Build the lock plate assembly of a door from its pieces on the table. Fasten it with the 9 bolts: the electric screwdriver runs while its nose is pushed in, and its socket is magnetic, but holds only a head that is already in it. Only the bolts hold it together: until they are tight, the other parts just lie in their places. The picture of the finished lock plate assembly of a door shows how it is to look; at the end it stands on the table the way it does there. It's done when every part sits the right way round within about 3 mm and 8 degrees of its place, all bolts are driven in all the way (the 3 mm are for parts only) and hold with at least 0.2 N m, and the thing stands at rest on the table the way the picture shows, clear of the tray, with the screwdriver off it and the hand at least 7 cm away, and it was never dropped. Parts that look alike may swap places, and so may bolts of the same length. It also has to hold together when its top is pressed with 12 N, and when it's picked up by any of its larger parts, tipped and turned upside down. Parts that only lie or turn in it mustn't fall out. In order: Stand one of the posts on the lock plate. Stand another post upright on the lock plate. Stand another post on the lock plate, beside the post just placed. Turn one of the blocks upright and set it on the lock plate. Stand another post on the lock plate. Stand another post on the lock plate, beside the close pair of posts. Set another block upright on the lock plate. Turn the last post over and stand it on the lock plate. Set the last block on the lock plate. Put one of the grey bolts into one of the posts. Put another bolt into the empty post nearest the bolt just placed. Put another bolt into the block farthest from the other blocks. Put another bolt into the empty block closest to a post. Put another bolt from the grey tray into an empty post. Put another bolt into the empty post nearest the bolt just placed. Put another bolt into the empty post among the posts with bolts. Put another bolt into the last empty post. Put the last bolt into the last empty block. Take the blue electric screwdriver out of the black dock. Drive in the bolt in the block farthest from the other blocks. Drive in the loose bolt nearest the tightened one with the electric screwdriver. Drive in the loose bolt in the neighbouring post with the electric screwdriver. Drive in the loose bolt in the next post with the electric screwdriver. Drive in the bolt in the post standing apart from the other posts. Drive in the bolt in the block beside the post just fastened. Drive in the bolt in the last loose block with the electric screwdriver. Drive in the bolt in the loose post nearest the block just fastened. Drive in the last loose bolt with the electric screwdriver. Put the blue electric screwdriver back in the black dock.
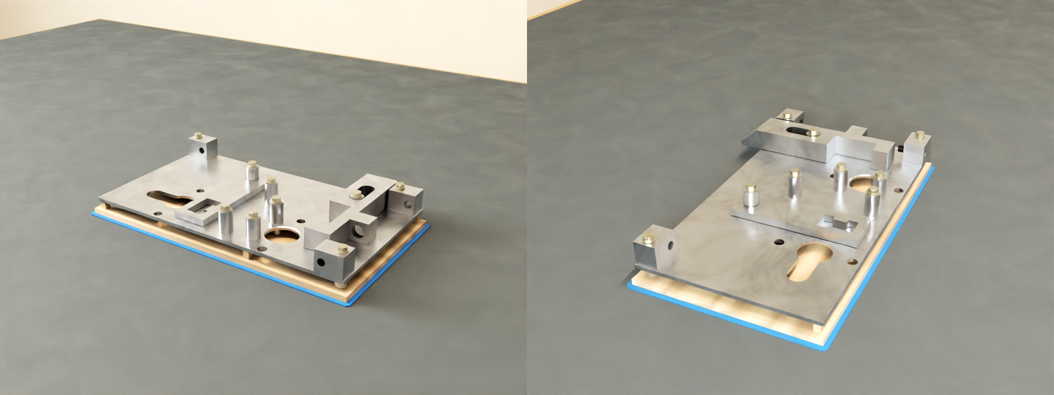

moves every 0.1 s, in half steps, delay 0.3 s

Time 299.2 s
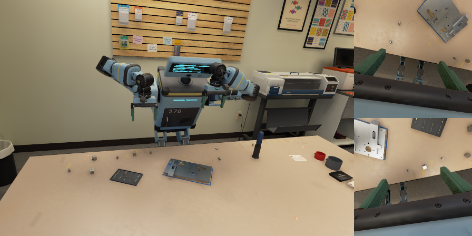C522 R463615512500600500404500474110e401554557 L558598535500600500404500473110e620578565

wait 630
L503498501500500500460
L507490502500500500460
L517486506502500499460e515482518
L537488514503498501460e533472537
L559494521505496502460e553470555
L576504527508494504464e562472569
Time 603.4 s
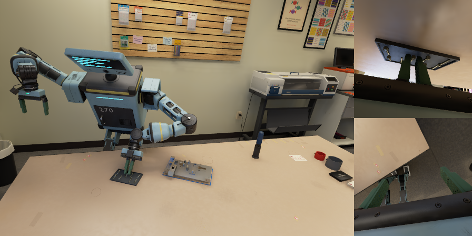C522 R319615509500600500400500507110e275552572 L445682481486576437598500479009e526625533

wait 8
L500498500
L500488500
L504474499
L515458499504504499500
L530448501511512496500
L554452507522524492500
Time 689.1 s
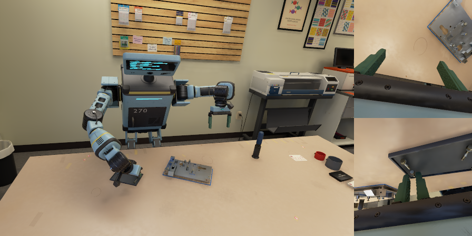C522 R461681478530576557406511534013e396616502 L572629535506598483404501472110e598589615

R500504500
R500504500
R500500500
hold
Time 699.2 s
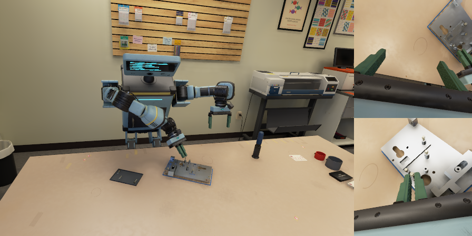C522 R524670513552571453430505429008e435590513 L572629535506598483404501472110e597589615

hold
hold
hold
hold
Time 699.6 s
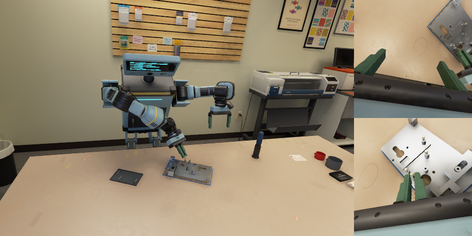C522 R524670513553571453430505429008e435590513 L572629535506598483404501472110e597589615

hold
hold
hold
hold
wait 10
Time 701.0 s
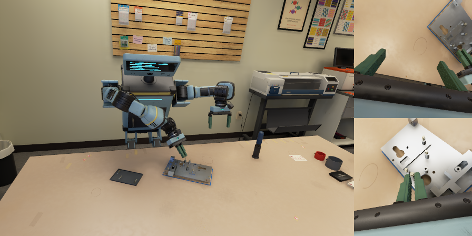C522 R524670513552571453430505429008e435590513 L572629535506598483404501472110e597589615

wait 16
R501500502
R501498502
R501496502
R501498502
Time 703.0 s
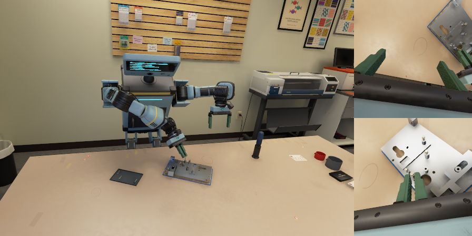C522 R524670513552571453430505429008e435590513 L572629535506598483404501472110e597589615

R500502500
R500504500
R499504498
R500504500
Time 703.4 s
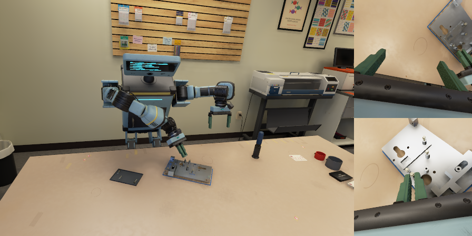C522 R524670514553571453430505429008e435590513 L572629535506598483404501472110e597589615

R500504500
R500508500
R499510498
R500512500
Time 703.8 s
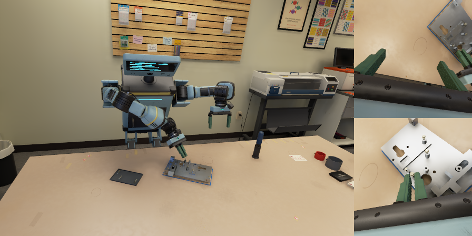C522 R524671514552571453430505429008e435590513 L572629535506598483404501472110e597589615

R498512501
R498512501
R499512498
R500510500
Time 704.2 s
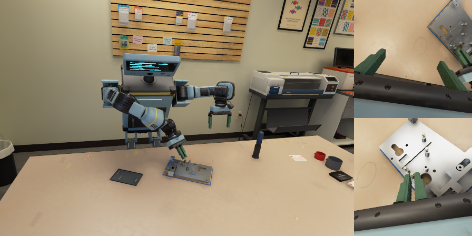C522 R524673514553571453430505429008e435592513 L572629535506598483404501472110e597589615

R500506500
hold
R500502500
hold
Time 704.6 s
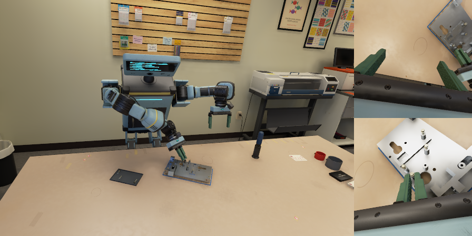C522 R524675513552571453430505429008e435594512 L572629535506598483404501472110e597589615

hold
hold
hold
hold
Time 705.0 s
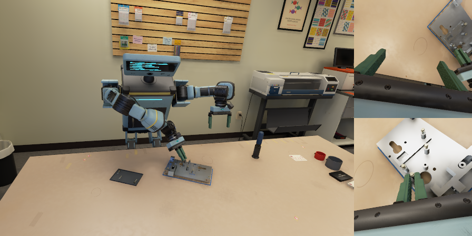C522 R524675513552571453430505429008e436595512 L572629535506598483404501472110e597589615

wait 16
R500500500502500499504 L497498499500500500460
L493490498500498500460
R500496500 L479484495503492501460
R502486499e501484502 L456486486507480502460
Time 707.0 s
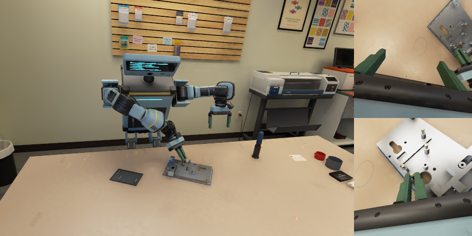C522 R524675513552571453430505429008e436595512 L572629535506598483404501472110e597589615

R499470498 L436490477511468502460e484464434
R493452498 L418494469515456505467
R481434494500500500540 L407498464516448509500
R459428492501502504540e457436493 L404508468517444511500e462464412
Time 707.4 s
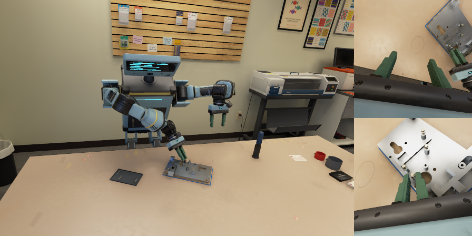C522 R524674513553571454430506429012e435593512 L568626534506599485406500465058e597587610

R441424484504506505540 L407510469515444511500
R426432481507508506540e431432492 L410512470514444514500
R415442479507510508540 L411514467513442517500
R409450479508510510540 L411514467511442517500
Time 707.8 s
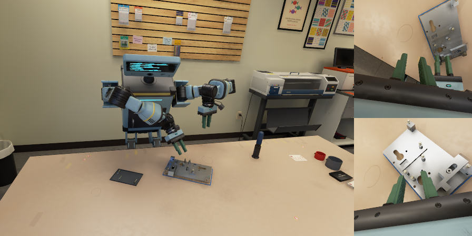C522 R519661512552572454429506429041e429583511 L548626527503600499425502434025e590578591

R404456478511510511500e413450503 L411516467509442518500
R404456476511512511500 L411514467507442519500e469498458
R404460476510512509500e405472504 L411516469505444519500
R404468476510512509500e398500496 L409520468503444520500
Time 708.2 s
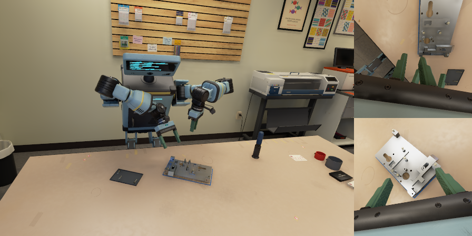C522 R501648508545577454425505435098e413570510 L529629520491599508459503409025e582575576

R401474475511512511500 L408524466501442521500
R402474477512512510500e401516503 L407524464500442522500
R402472479512512510500 L407524464497444520500
R398478479512514510500e403522515 L406528467495444521500
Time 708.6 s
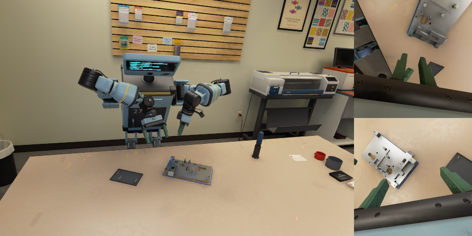C522 R481639503536583457419505442109e392564510 L509633513474596504499504400025e575575567

R399480480512512508500e406532516 L408530471493444520500e460484472
R398480479512512508500 L408528472490444519500
R402480479510512509500e418532527 L411524474489446517500e426446472
R416486482509510507500 L426526479490456514500
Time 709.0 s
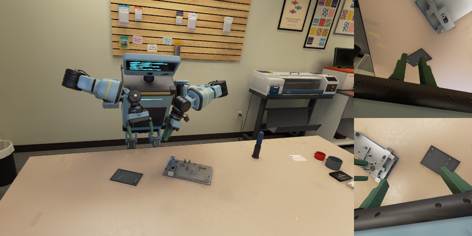C522 R459633499526589462414503450109e370567512 L489638505461591489540507409025e569576560

R429490486509508507500 L439524480489464511500e423460478
R433490487508508505500 L444526483490466508500e437492470
R427492487508508505500 L440532482490464508500e452538458
R420492485508510505500e449538528 L433532476489460511500e458572452
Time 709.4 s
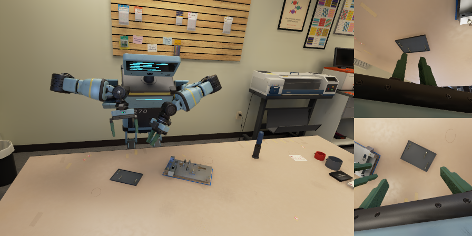C522 R439630495518593467410502457109e352574518 L470645500458585468570509430025e554567554

R413494484511510507500 L429536471487458511500
R404494478511510507500 L422542468486456509500
R402492477511510507500 L420552468486458508500
R402496477511510507500 L426564474487464505500e398576468
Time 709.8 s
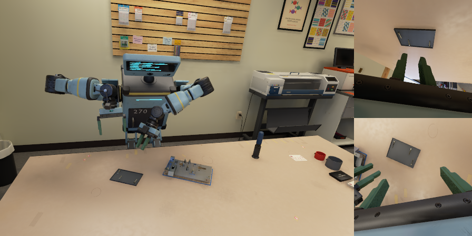C522 R423628492513595472407502462109e341579524 L457651495463579452586509450025e542573545

R411502478510510505500e466522534 L443568479491474504500
R425508481508508504500 L459568483494484502500
R445512484 L474558488
R467518491503502501500 L489550498
